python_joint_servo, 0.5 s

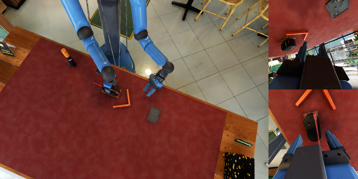R joints -36 35 66 0 -102 -39, 528 115 138, 0 -1 -100, 97 -26 0, 84. L joints 38 10 92 48 -88 75, 544 373 146, 60 -47 -65, 79 44 42, 43. Torso joints 707. Base. Camera 868 244 1154, -31 3 -95, -11 99 7
right.servo_j([-0.636, 0.611, 1.160, 0.000, -1.772, -0.672])
right.gripper.move(0.084)
left.servo_j([0.670, 0.182, 1.600, 0.833, -1.527, 1.307])
left.gripper.move(0.043)
torso.move(0.707)
base.move(0.000, 0.000, 0.000)

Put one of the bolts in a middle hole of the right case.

right.servo_j([-0.636, 0.611, 1.159, -0.001, -1.772, -0.673])
left.servo_j([0.763, 0.165, 1.403, 0.990, -1.456, 1.400])
left.gripper.move(0.047)
